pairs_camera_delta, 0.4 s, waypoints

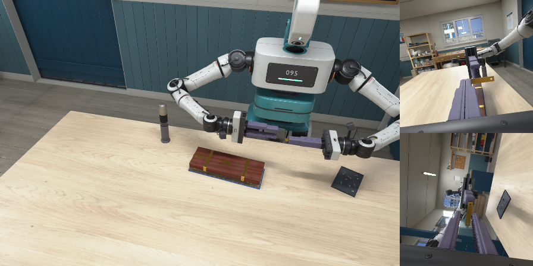R 295 -3 1158, 97 14 -18, 0 79 62, 26. L 354 28 1128, -97 -11 21, 23 -59 78, 0. Base. Camera 938, 0 -78 -62

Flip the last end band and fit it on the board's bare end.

R: position x=+0 y=+0 z=+1 rotation rx=+0.0 ry=+0.0 rz=+0.0 | L: position x=-2 y=-2 z=-4 rotation rx=+2.0 ry=-1.2 rz=+1.6 | base forward=+0 left=+0 turn_left=+0.0
